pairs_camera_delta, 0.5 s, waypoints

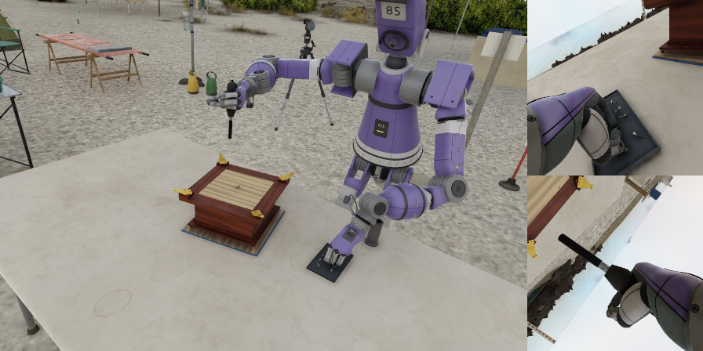R -161 -224 1062, -94 15 -30, 33 54 -77, 0, tips 16 36 123, 18 44 123, 6 43 74, -10 39 72. L 220 272 1113, -20 78 59, 65 -35 68, 1, tips 18 -35 107, 19 -58 108, 6 -43 74, -10 -40 66. Base. Camera 763, 7 -87 -49

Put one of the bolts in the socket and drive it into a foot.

R: position x=+0 y=+0 z=+0 rotation rx=+0.0 ry=+0.2 rz=-0.3 thumb thumb_x=+13 thumb_y=+35 thumb_z=-19 index index_x=+5 index_y=-24 index_z=-15 middle middle_x=+0 middle_y=+0 middle_z=-3 ring ring_x=+0 ring_y=+2 ring_z=-6 | L: position x=+0 y=+1 z=+1 grip=-1 thumb thumb_x=+0 thumb_y=-5 thumb_z=+0 index index_x=+0 index_y=+6 index_z=+0 middle middle_x=+0 middle_y=+0 middle_z=+0 ring ring_x=+0 ring_y=+0 ring_z=+0 | base forward=+0 left=+0 turn_left=+0.0
